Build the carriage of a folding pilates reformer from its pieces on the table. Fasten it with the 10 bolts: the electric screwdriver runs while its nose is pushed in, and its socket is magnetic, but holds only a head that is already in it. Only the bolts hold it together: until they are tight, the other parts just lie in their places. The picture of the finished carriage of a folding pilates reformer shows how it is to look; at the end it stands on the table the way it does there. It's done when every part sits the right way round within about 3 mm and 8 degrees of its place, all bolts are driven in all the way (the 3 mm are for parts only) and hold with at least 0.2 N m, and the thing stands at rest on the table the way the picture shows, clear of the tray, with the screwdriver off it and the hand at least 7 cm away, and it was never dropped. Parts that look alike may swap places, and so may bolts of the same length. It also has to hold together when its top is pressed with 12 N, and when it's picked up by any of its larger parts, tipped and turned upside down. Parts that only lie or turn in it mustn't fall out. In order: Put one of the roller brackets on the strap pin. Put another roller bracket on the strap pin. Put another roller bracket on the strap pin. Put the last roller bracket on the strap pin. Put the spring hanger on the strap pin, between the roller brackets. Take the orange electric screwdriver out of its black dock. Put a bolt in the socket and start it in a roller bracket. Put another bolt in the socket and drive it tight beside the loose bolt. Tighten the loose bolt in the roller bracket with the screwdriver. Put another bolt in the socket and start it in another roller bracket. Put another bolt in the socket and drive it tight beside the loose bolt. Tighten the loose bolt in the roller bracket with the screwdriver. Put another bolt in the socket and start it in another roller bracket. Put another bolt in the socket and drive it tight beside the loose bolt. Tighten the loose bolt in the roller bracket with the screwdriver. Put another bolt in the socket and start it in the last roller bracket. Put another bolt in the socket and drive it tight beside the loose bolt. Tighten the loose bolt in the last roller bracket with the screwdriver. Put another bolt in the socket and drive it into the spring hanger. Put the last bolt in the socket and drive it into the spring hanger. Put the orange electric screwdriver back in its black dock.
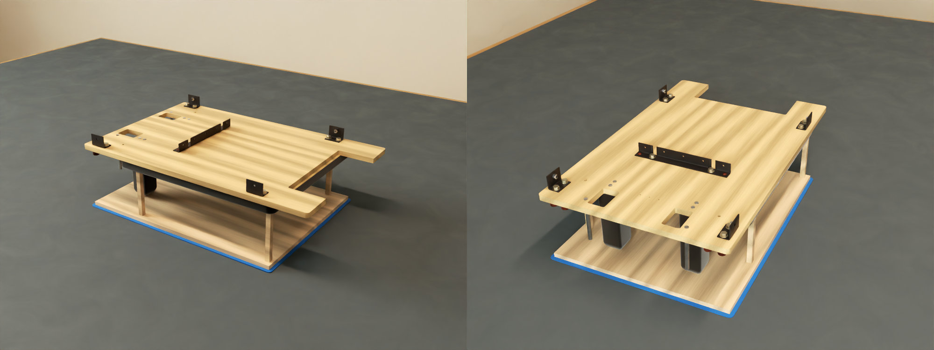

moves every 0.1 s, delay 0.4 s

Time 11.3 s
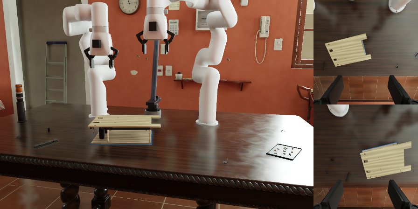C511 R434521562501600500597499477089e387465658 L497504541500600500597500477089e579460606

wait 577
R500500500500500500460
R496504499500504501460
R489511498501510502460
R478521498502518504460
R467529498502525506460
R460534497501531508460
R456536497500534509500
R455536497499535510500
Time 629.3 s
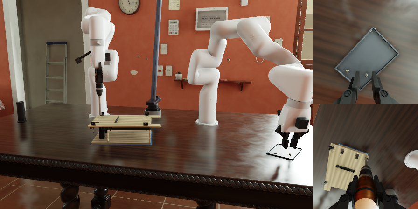C511 R429536565500600499467501594034e417465671 L627590489499599517600500505026e582477559

hold
hold
hold
hold
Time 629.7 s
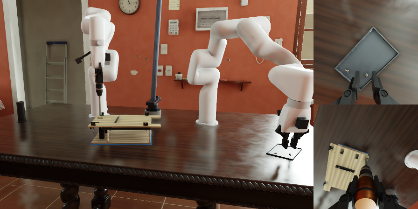C511 R430536565500600499466501594034e417465670 L627590489499599517600500505026e582477559

hold
R499505501
hold
hold
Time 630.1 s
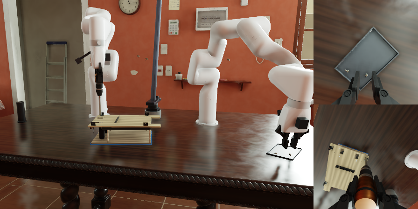C511 R430536564500600499466501594034e417465670 L627590489499599517600500505026e582477559

R500504500
hold
hold
hold
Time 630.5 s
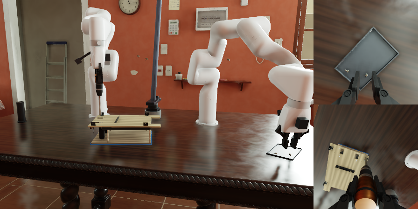C511 R429536565500600499466501594034e417465671 L627590489499599517600500505026e582477559

hold
hold
R500505501
hold
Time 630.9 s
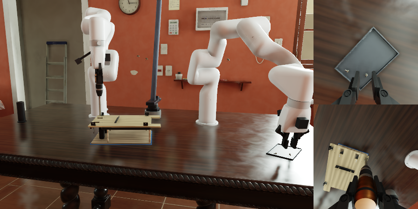C511 R430536564500600499466501594034e417465670 L627590489499599517600500505026e582477559

hold
R499504500
hold
hold
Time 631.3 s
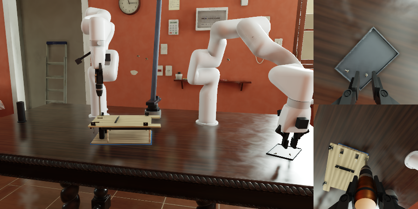C511 R430537565500600499466501594034e417465670 L627590489499599517600500505026e582477559

hold
hold
Re510502503
R500502501
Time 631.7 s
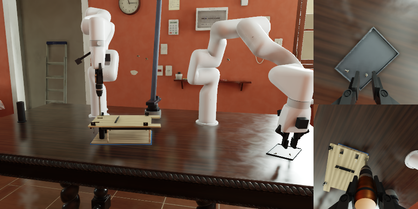C511 R429537564500600499466501594034e417465670 L627590489499599517600500505026e582477559

R500498501
R500492501
R500486501
R503481500
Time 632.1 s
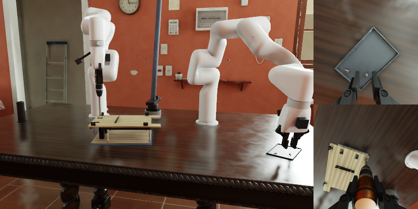C511 R429537564500600499466501594034e419465671 L627590489499599517600500505026e582477559

R509484499
R511494500
R511498501
R507498500
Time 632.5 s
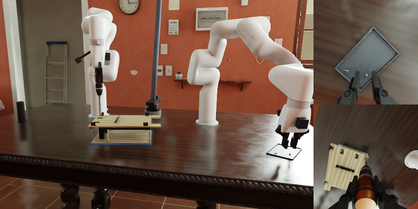C511 R430533565500600498466502594034e419465672 L627590489499599517600500505026e582477559

hold
R501499500
hold
hold
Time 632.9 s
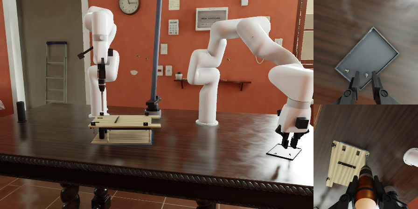C511 R434531565500600499467501594034e419465671 L627590489499599517600500505026e582477559

hold
hold
hold
hold
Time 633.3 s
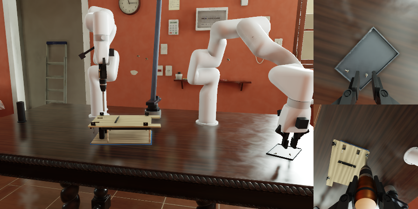C511 R434531565500600499467501594034e419465671 L627590489499599517600500505026e582477559

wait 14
R500499500500496500500
R499499500500489500500
R498499500500484500500
R498500499500483500500
R498500499500483500500
R498500500500483500500
R498499500500483500500
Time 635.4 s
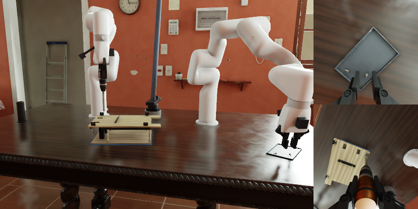C511 R434530565500600499457501590034e418465671 L627590489499599517600500505026e582477559

R498499500500482500500
R499501500500486500500
R499504500
R500507500
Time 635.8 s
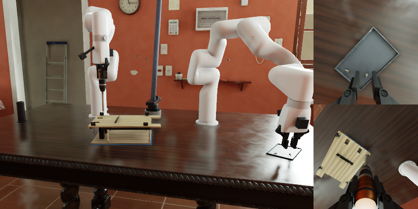C511 R433531565500600499436501577034e416465671 L627590489499599517600500505026e582477559

R499507500500500500500
R500505500
R500502500
hold
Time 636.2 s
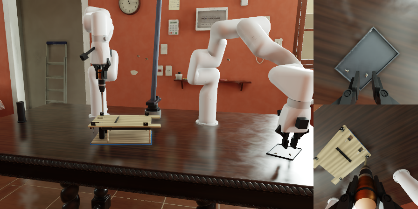C511 R432532565501600499425501566034e415465670 L627590489499599517600500505026e582477559

hold
hold
hold
hold
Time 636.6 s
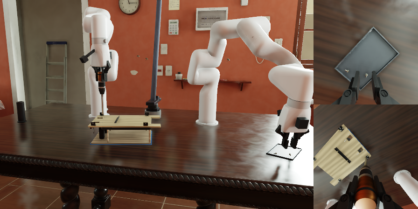C511 R432534565501600499425501566034e415464670 L627590489499599517600500505026e582477559

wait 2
R501500499
hold
R501501500
R500500500
R500501500
hold
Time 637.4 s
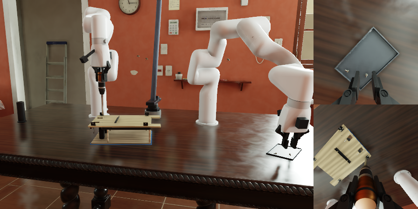C511 R432535565501600499425501566034e415464670 L627590489499599517600500505026e582477559

R500501500
hold
hold
hold
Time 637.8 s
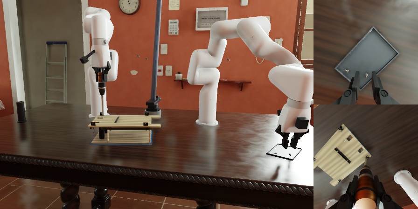C511 R432535565501600499425501566034e415464670 L627590489499599517600500505026e582477559

hold
R500500500
hold
hold
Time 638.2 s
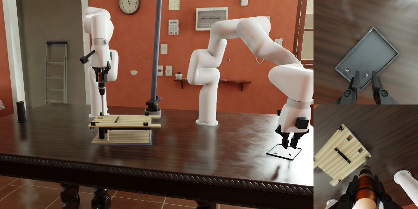C511 R432535565501600499425501566034e415464670 L627590489499599517600500505026e582477559

hold
hold
hold
hold
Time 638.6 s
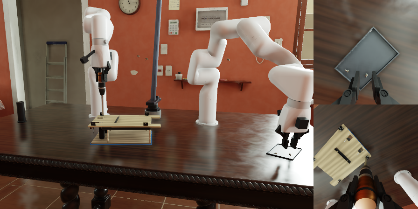C511 R432535565501600499425501566034e415464670 L627590489499599517600500505026e582477559

hold
hold
R499500500
R499500499
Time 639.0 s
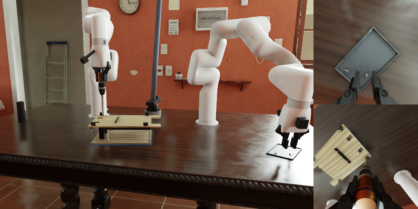C511 R432535565501600499425501566034e415464670 L627590489499599517600500505026e582477559

R500500499
hold
R501498500
R501499501
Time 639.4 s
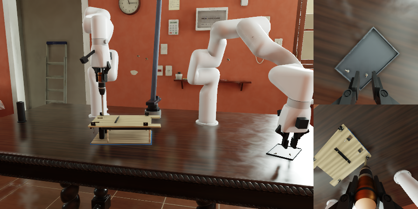C511 R432535565501600499425501566034e415464670 L627590489499599517600500505026e582477559

hold
R500500501
R499501501
R499502500
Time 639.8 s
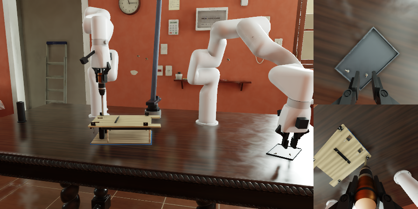C511 R432535565500600499425501566034e415464670 L627590489499599517600500505026e582477559

R499502500
R499502499
hold
R500501499
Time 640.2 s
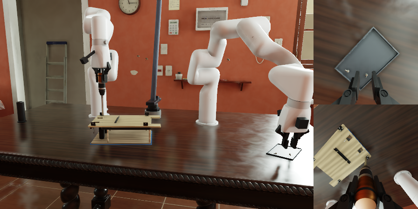C511 R432535565501600499425501566034e415464670 L627590489499599517600500505026e582477559

hold
R501500500
hold
hold
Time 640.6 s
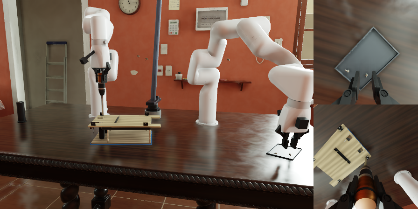C511 R432535565501600500425501566034e415464670 L627590489499599517600500505026e582477559

hold
R500500500
hold
hold
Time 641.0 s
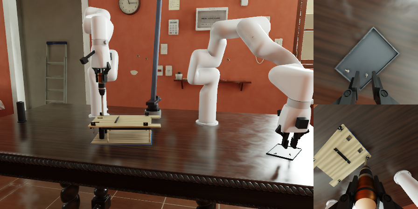C511 R432535565500600499425501566034e415464670 L627590489499599517600500505026e582477559

hold
hold
hold
hold
